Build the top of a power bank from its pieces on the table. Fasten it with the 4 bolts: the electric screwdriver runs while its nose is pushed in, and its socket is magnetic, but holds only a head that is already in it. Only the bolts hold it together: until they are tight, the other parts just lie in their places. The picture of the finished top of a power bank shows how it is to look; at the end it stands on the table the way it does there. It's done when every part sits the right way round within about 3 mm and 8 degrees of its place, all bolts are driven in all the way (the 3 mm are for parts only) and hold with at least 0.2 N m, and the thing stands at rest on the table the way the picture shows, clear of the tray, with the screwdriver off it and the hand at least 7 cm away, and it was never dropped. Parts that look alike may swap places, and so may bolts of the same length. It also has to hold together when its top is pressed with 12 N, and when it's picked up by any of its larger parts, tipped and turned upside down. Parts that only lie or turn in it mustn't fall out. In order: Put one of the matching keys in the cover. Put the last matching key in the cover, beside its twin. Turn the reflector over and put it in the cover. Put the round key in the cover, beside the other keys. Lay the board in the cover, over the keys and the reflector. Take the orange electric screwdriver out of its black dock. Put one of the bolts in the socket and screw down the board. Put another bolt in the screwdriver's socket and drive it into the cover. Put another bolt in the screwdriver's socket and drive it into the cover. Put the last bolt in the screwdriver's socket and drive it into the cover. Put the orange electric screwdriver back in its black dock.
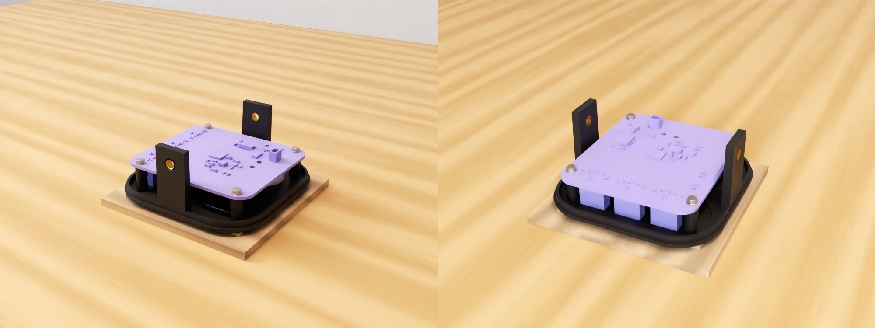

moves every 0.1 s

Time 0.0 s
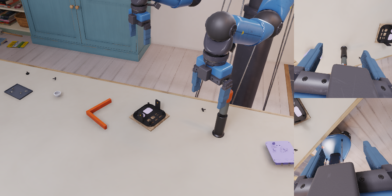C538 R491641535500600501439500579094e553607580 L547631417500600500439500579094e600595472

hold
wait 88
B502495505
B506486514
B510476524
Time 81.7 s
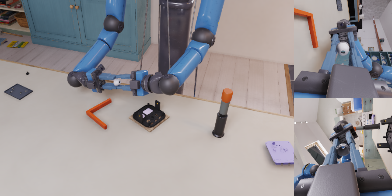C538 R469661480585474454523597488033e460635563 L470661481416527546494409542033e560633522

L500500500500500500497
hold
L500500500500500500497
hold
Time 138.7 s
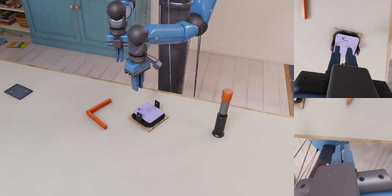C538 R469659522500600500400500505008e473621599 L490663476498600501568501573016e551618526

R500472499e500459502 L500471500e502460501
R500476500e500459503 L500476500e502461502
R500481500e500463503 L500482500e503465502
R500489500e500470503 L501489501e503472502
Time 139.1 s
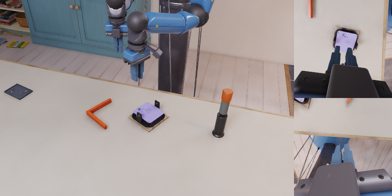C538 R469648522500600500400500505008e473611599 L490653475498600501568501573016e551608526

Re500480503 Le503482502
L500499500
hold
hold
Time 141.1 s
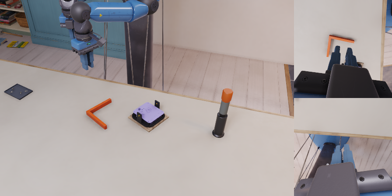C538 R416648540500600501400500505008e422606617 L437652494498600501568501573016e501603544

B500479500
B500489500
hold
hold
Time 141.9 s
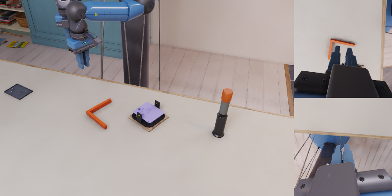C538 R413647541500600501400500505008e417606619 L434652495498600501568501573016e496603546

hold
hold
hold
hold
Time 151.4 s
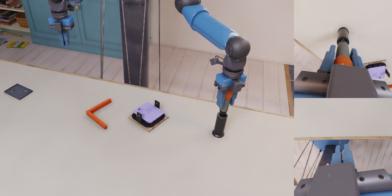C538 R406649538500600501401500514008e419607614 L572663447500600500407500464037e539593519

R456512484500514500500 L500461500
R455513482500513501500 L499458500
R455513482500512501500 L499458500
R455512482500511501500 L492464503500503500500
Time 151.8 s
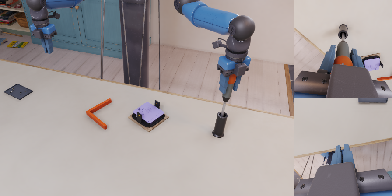C538 R385656530501600501407500536008e417608602 L572644447500600500407500464037e539593520

R455512482500509501500 L482472507499506500500
R455513483499508501500 L469482512499509499500
R455513484499507501500 L458489515498512499500
R454513483500506500500 L452494517498514499500
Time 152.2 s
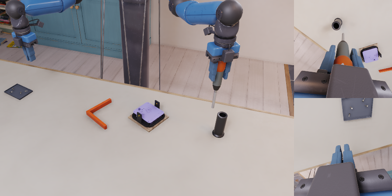C538 R365662523501600501412500548008e409608589 L559635451501600498403501477037e532598526

R454513482500506500500 L451496517497515499500
R457513482500505501500 L451497517497516499500
R460512484500504501500 L451497517497516500500
R467509487499503501500 L452497517497517500500
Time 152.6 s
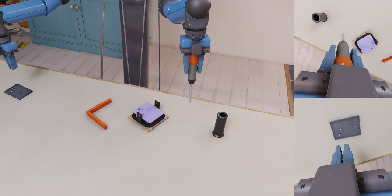C538 R346668515501600502416500555008e397604576 L538634459502600492400502500037e523604537

R477505491499502501500 L451497517497518499500
R488502495 L450497517497518499500
R496500498 L450497518498519500500
L451497518498519500500
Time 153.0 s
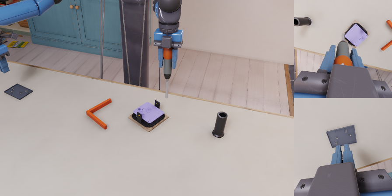C538 R340669512501600501417500556008e392601572 L516633466501599488404504528037e518607547

L451497517498519500500
L452497515498520501500
L453497515498519501500
L461497512498515500500
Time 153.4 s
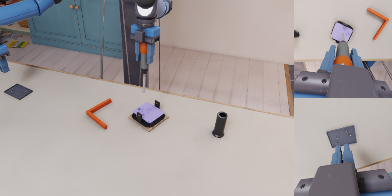C538 R340669512500600501417500556008e392601572 L495632474497599485416506554037e515608553

L473497508498511500500
L485498504499506501500
hold
hold
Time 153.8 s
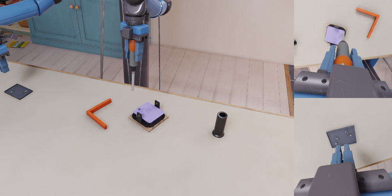C538 R340669512500600501417500556008e392601572 L487632476495599484422506562037e514608554

hold
hold
R500501501 L500500501
R500506501e500506500 L500505501e500506501
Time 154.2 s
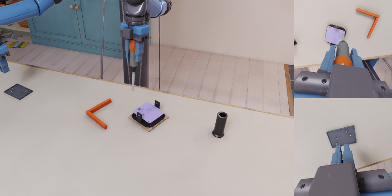C538 R340669512500600501417500556008e392601572 L487632476495599484422506562037e514608554

R500513501e500514500 L500512501e500514500
R500518500e500520500 L500518500e500520499
R500519500e500521500 L500518500e500521499
R500515500e500517500 L500514500e500517499
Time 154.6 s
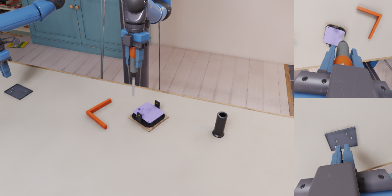C538 R340676513500600501417500556008e392609572 L487639476495599484422506562037e514615554

R500507500
hold
L500499501
hold
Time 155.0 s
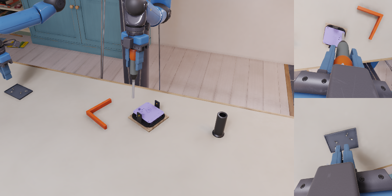C538 R340678512500600501417500556008e392611572 L487641476495599484422506562037e514617554

hold
hold
hold
hold
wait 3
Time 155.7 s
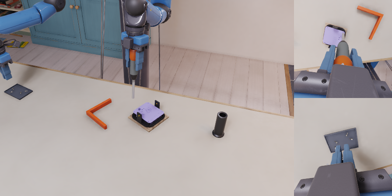C538 R340679512500600501417500556008e392611572 L487641476495599484422506562037e514617554

hold
hold
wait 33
R501501500499498500500
R503505499498492500500
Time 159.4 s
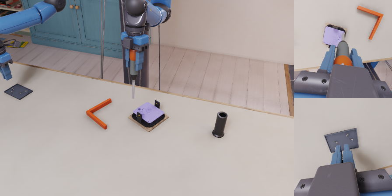C538 R340679512500600500416501554008e392611572 L487641476495599484422506562037e514617554

R507511498495484500500
R511518495492473500500
R514523494489466501500
R515524494488464502500
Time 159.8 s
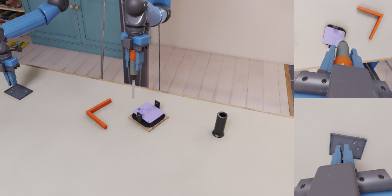C538 R345688510503599487401504514008e395612575 L487641476495599484422506562037e514617554

R514521495489467503500
R509515496491476503500
R505509498494485502500
hold
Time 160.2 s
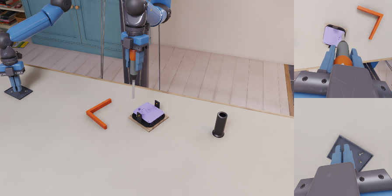C538 R349693508505597478402501482008e397614578 L487641476495599484422506562037e514617554

R501500500
hold
hold
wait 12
R500502501
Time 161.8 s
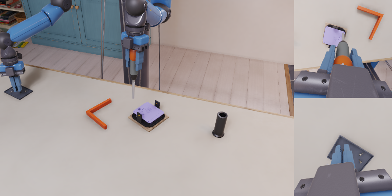C538 R349694508505597477402501482008e398614579 L487641476495599484422506562037e514617554

R500504501
R500507500500501500500
R500510500500502500500
R501510500
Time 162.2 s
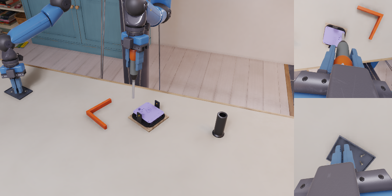C538 R349697508505597477401501483008e397613578 L487641476495599484422506562037e514617554

R501508500
R500506500
R500505500
hold
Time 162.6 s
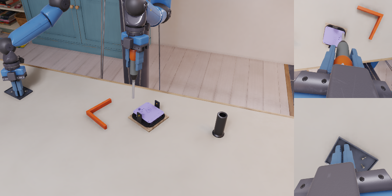C538 R349700508505597477401501483008e396613577 L487641476495599484422506562037e514617554

hold
R501501501500500500497
hold
hold
R501501501500500500504
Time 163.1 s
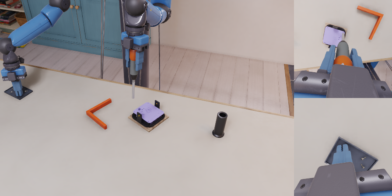C538 R349700508504597477401500483003e396613577 L487641476495599484422506562037e514617554

R501501501500500500504
hold
hold
hold
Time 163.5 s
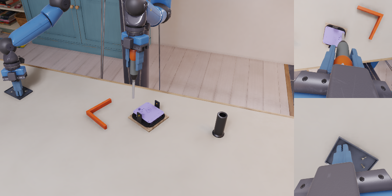C538 R349700508504597477401500483002e396613577 L487641476495599484422506562037e514617554

hold
hold
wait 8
R500499500 L498499501499502500500
R500496501 L492499503496507501500
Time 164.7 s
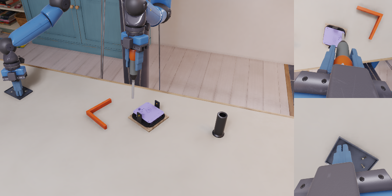C538 R349700508504597477401500483002e396613577 L486641476494598483423507564037e514617554

R502491499499501499500 L484499506492512503500
R508485496498503498500 L475499510488519505500
R517483490496506495500 L469499513486523505500
R529485483494509491500 L470501513486522505500
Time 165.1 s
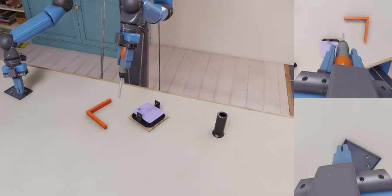C538 R354694505508596473401505490002e399614579 L475642480481593469444516581037e517618564

R539488479492511488500 L474504509489518504500
R544490476491513486500 L482507503493511503500
R546492476492514484500 L490508499497505502500
R547493476493515483500 L495507498
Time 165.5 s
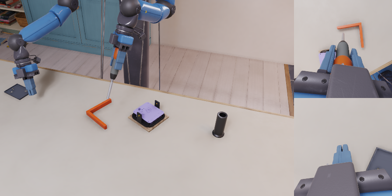C538 R374690495520589459404526508002e404616582 L468645482473589464455521587037e520618569

R548493478494515481500 L498504498
R548492479495515480500
R548492480496515479500 L500499501
R549491481498514478500
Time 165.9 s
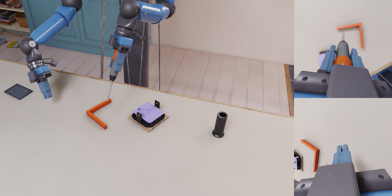C538 R395686485535578448420554527002e408616584 L468646481473589464455521587037e520618569

R550490483500514477500
R550490485501515475500
R550490486502515474500
R550489486504514473500
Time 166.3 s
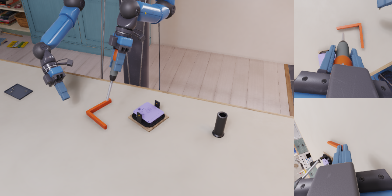C538 R417682478549564440452576543002e411617585 L468646481473589464455521587037e520618569

R550488486507514472500
R550489487509515471500
R550492488511515470500
R548495489514516468500
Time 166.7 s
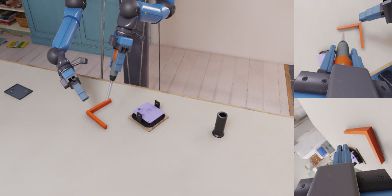C538 R439678473560549437500579561002e413616583 L468646481473589464455521587037e520618569

R544499488517518468500
R539506488519519471500
R531510490518517476500
R520510493514513483500
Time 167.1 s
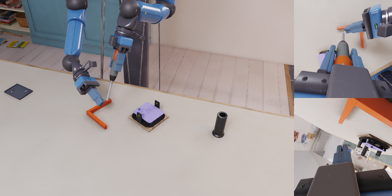C538 R454681468561542433544552573002e416615577 L468646481473589464455521587037e520618569

R511508496509508490500
R505504499504504496500
hold
hold
